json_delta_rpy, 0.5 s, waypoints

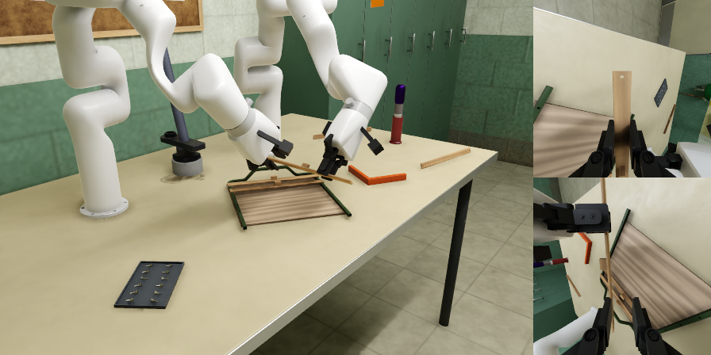R 442 -61 161, 1 69 -73, -3 -73 -69, 27. L 553 16 138, 0 -70 -71, 0 -71 70, 18. Camera 1127 -812 512, -64 68 -37, 73 68 -2

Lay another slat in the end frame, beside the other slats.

{"right": {"position": {"x": -51.6, "y": -109.1, "z": -11.3}, "rotation": {"roll": -7.6, "pitch": 4.2, "yaw": -5.4}, "grip": 0.38}, "left": {"position": {"x": -46.1, "y": 25.7, "z": -17.7}, "rotation": {"roll": 16.3, "pitch": 9.0, "yaw": 16.7}, "grip": 0.00}}
